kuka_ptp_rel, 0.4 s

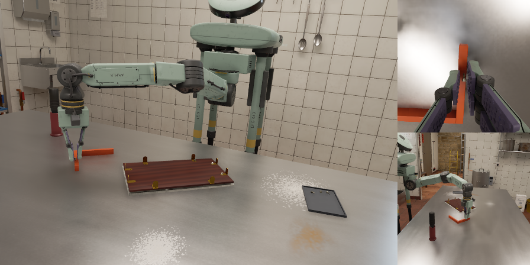R joints -2 107 104 62 70 86 -103, 799 -307 43, 2 2 -100, 72 -70 0, 10. Torso joints 543. Base. Camera 1493 331 403, -91 -30 -29, -34 94 8

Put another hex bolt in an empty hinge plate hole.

PTP_REL {A1 4.43, A2 4.12, A3 6.15, A4 5.38, A5 8.04, A6 0.31, A7 -8.27}
GRIP(11.1)
